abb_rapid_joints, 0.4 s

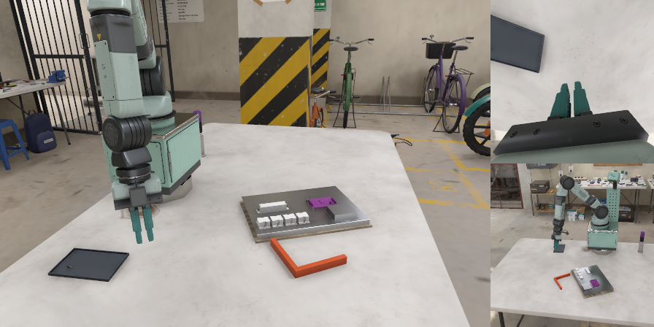R joints 67 41 2 130 -46 -2 34, 169 -388 859, 11 -15 -98, 81 58 0, 12. Camera 550 -932 1271, -25 89 -37, 97 26 -2
MoveAbsJ [67.4,40.8,1.6,130.0,-45.7,-2.1,34.2], vmax, fine, tool0;
g_MoveTo 12.2;

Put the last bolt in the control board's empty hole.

MoveAbsJ [69.1,43.6,-12.0,133.4,-57.5,-24.7,21.5], vmax, fine, tool0;
